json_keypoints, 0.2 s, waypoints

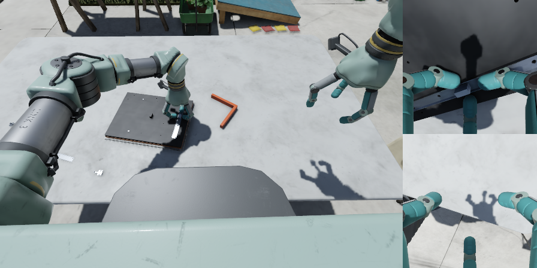R 383 -345 1028, -1 0 -100, -16 -99 0, 79, tips 0 -48 146, 41 24 146, -41 24 146. L 546 71 783, -12 1 -99, 98 -18 -12, 26, tips 0 20 131, 19 -11 132, -19 -11 133. Base. Head -2 59. Camera 94 -4 1376, 52 -1 -85, -3 -100 0
{"right": {"points": [383.6, -345.3, 1148.5, 391.0, -295.8, 1028.6, 374.9, -393.9, 1028.3], "thumb": [0.0, -47.8, 146.4], "index": [41.2, 24.1, 146.5], "middle": [-41.3, 23.6, 146.3]}, "left": {"points": [560.1, 70.0, 902.6, 568.6, 67.2, 780.7, 523.5, 75.5, 786.1], "thumb": [0.0, 19.7, 131.1], "index": [18.7, -11.0, 132.3], "middle": [-19.1, -10.8, 132.7]}, "base": [0.0, 0.0, 0.000], "head": [-0.029, 1.021]}

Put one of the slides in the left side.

{"right": {"points": [384.2, -345.4, 1148.1, 391.6, -295.9, 1028.2, 375.4, -394.3, 1028.1], "thumb": [0.0, -47.2, 146.9], "index": [41.8, 24.3, 146.1], "middle": [-41.3, 24.2, 146.0]}, "left": {"points": [559.7, 70.2, 900.5, 571.8, 66.7, 778.1, 519.1, 76.4, 784.5], "thumb": [0.0, 27.7, 133.0], "index": [19.8, -11.8, 132.4], "middle": [-20.1, -11.5, 132.8]}, "base": [0.0, 0.1, 0.000]}
